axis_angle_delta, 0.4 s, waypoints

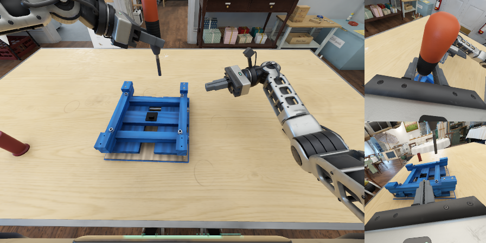R 516 -94 135, -16 97 -16, 99 16 0, 2. L 550 75 275, 43 -76 -49, -87 -50 0, 36. Base. Head 0 52. Camera 115 0 451, 61 0 -79, 0 -100 0

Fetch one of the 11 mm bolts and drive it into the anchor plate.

right position: 0.0 0.0 0.0; gripper: 0.0
left position: -1.9 -10.6 1.5; rotation: -0.42 0.04 -0.91 0.1; gripper: 2.6
base: 0.0 0.0 0.0
